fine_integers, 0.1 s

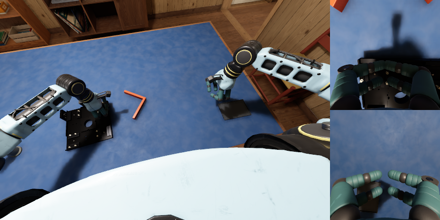R 386 -304 865, -2 21 -98, 99 10 0, 9, tips 19 -13 109, 19 13 109, -19 13 109, -19 -13 109. L 462 222 780, 1 -12 -99, -100 -8 0, 0, tips 19 5 108, 19 -6 108, -19 -11 109, -19 12 109. Base. Camera 114 -14 1368, 43 -10 -90, -22 -97 0
38552,-30364,86474,-19937,-22127,-2139,922,1858,-1256,10875,1857,1286,10901,-1857,1295,10910,-1857,-1296,10901,46243,22159,78033,22442,-20752,1389,0,1858,476,10759,1857,-563,10771,-1857,-1133,10897,-1857,1212,10881,0,0,0

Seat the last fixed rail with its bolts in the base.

38547,-30357,86478,-19933,-22124,-2146,910,1858,-1226,10868,1857,1233,10898,-1857,1339,10910,-1857,-1312,10864,46243,22158,78048,22443,-20752,1385,0,1859,-105,10284,1857,419,9983,-1857,63,9996,-1857,16,9982,-7,5,0
